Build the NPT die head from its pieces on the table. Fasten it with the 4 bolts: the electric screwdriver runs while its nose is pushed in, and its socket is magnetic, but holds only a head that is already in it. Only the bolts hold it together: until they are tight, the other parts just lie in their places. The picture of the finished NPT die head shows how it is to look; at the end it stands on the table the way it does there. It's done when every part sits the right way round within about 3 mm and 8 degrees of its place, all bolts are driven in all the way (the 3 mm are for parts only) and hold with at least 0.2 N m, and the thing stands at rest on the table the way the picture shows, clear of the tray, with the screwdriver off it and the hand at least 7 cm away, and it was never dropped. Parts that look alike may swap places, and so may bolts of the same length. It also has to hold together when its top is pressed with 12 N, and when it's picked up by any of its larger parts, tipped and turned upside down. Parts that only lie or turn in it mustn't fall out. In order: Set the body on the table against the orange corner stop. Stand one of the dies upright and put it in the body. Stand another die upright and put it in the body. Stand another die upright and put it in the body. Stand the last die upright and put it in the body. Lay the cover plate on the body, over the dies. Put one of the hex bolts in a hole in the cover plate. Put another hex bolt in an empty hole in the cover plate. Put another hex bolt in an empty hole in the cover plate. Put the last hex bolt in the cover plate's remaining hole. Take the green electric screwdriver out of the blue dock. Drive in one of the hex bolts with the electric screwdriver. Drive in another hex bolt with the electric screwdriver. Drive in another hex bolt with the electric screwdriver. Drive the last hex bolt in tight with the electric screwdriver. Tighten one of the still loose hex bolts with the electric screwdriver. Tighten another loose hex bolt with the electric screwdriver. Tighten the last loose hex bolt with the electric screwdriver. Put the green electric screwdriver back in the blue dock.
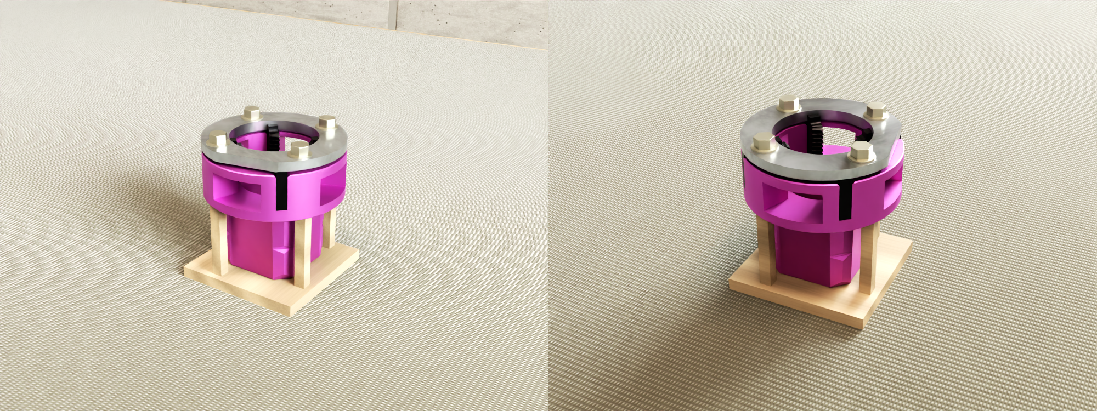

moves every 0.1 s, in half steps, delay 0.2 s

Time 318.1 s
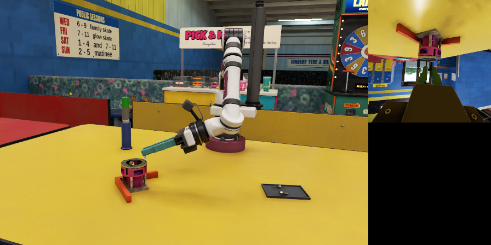C511 R473558432407538505494498400011

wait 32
R500502500
R500506500
R500508500
R500508500
R500508500
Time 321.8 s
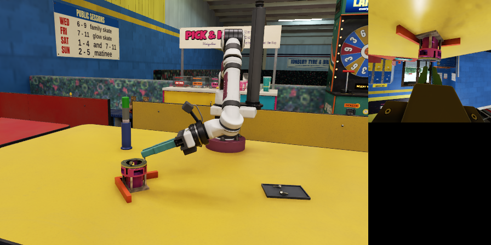C511 R473559432408538505494498400011

R500506500
R498504499
R498504499
R498504499
hold
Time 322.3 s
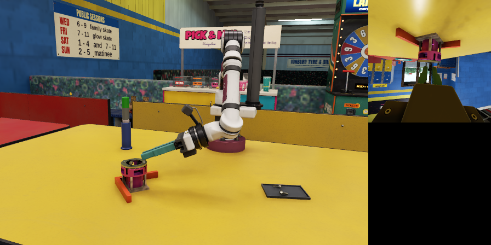C511 R473560432408538505494498400011

R500502500
R499504502
R499506502
R500506500
R501506498
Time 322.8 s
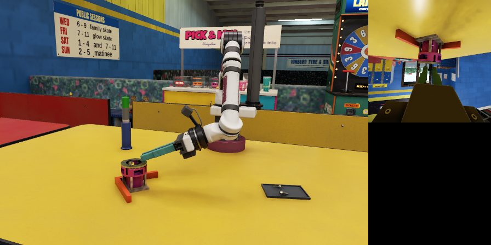C511 R473561432408538505494498400011

R500508500
R500506500
R500504500
R500502500500500500514
R500502500500500500506
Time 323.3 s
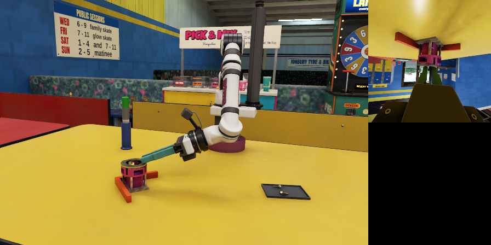C511 R473563432407538505494498400011

hold
hold
hold
hold
hold
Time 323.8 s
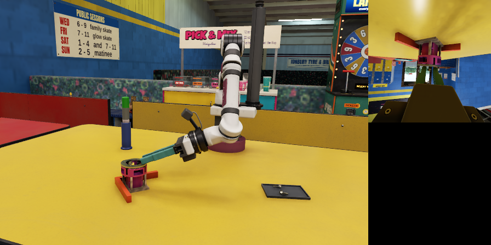C511 R473563432407537505494498400017

hold
hold
hold
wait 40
R504492499499500498500
R511476497499502496500
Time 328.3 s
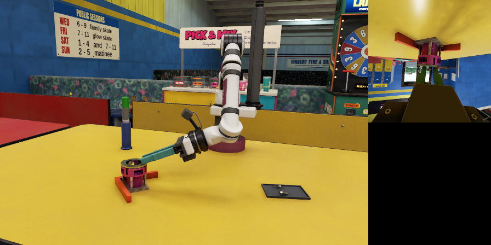C511 R473563432407537505494498400017

R527472491496504491504
R555484480493510481500
R580498473489514472508
R594508470488514468500
R600516470488514468504
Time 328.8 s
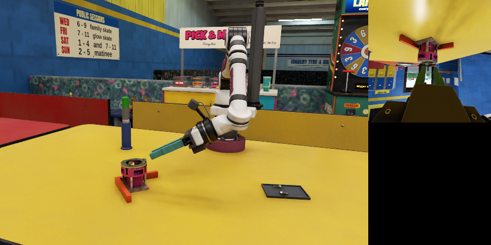C511 R482559429412548508488495401025

R608518472489516466500
R612518478487516465504
R614518480487516465500
R615520483489514466503
R614520486489514466500
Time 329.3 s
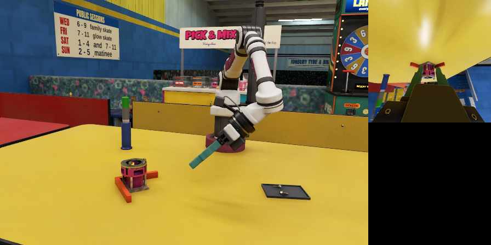C511 R514563421435575512471489405033

R615518489487516465504
R617516491487516465500
R618518496488516463500
R618516500488516463500
R615514503489514466500
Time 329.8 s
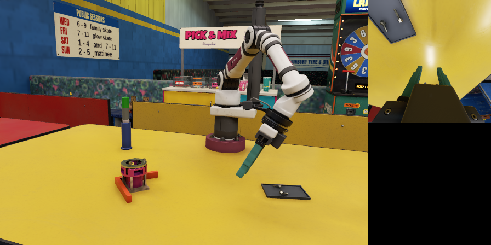C511 R543567419459591510456490411040

R613514505489514466500
R606514507489516466500
R595516508488514468500
R574518509491510473500
R548524507495508482500
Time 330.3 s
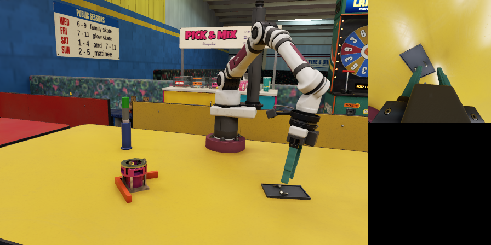C511 R573571420489599503442496419040

R526522505499504489500
R510512503
hold
hold
hold
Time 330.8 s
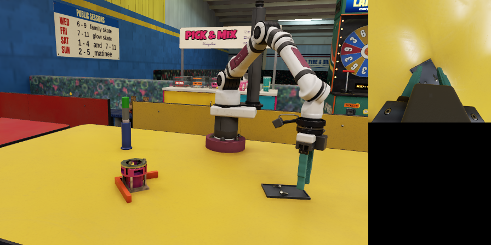C511 R582575421500600500438500421040

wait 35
R499498502500506500500
R498494501499514502497
R497490503501522502507
R496488505501530502507
R496486507501534502500
